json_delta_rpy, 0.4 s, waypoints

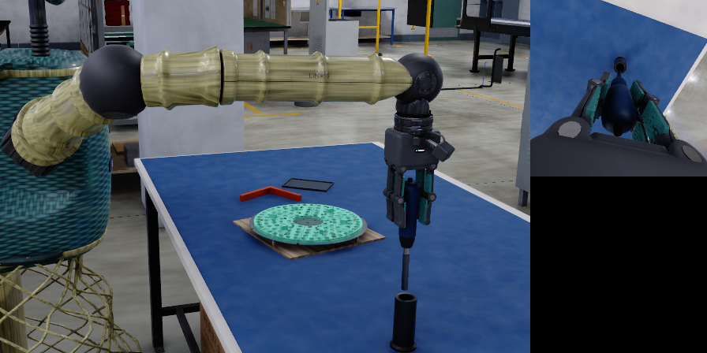R 766 -662 255, 1 1 -100, -99 -15 -1, 34. Base. Camera 370 -1765 646, 12 95 -27, 99 -13 0

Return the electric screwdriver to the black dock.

{"arm": {"position": {"x": -0.3, "y": -7.9, "z": -49.2}, "grip": 0.21}}
